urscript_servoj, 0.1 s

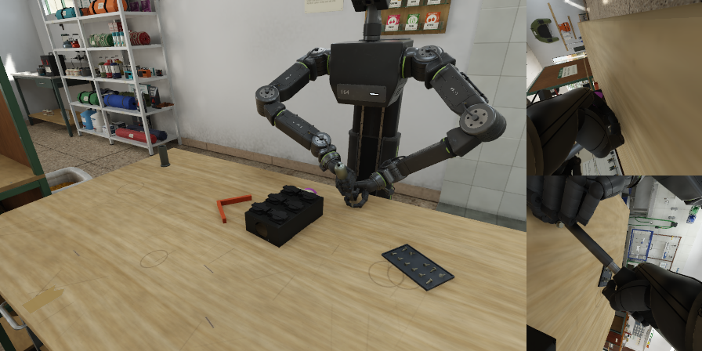R joints 68 19 -107 94 2 -21 10, 508 107 97, 75 22 -62, -27 96 1, 0, tips 31 55 85, 16 28 63, 5 26 63, -7 22 60, -18 22 59. L joints 56 46 -124 110 -54 -45 50, 409 102 6, 84 1 -54, -2 100 0, 0, tips 15 -33 90, 16 -44 92, 6 -37 53, -8 -36 47, -18 -35 43. Torso joints 751. Base. Camera 1338 426 577, -72 -55 -42, -59 81 -5
servoj([1.1928, 0.3360, -1.8670, 1.6383, 0.0306, -0.3740, 0.1775]) # right
rq_move(255) # right
set_thumb([0.031, 0.055, 0.085]) # right
set_index([0.016, 0.028, 0.063]) # right
set_middle([0.005, 0.026, 0.063]) # right
set_ring([-0.007, 0.022, 0.060]) # right
set_little([-0.018, 0.022, 0.059]) # right
servoj([0.9832, 0.7973, -2.1653, 1.9242, -0.9512, -0.7849, 0.8676]) # left
rq_move(255) # left
set_thumb([0.015, -0.033, 0.090]) # left
set_index([0.016, -0.044, 0.092]) # left
set_middle([0.006, -0.037, 0.053]) # left
set_ring([-0.008, -0.036, 0.047]) # left
set_little([-0.018, -0.035, 0.043]) # left
set_torso([0.751])
set_base([0.000, 0.000, 0.0000])

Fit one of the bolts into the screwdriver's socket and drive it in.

servoj([1.1193, 0.3566, -1.8148, 1.7097, -0.1264, -0.5005, 0.1577]) # right
set_thumb([0.028, 0.059, 0.082]) # right
set_index([0.017, 0.037, 0.045]) # right
set_middle([0.004, 0.038, 0.046]) # right
set_ring([-0.009, 0.036, 0.042]) # right
set_little([-0.018, 0.033, 0.038]) # right
servoj([0.9820, 0.7962, -2.1651, 1.9224, -0.9526, -0.7854, 0.8687]) # left
set_thumb([0.016, -0.039, 0.088]) # left
set_index([0.017, -0.038, 0.088]) # left
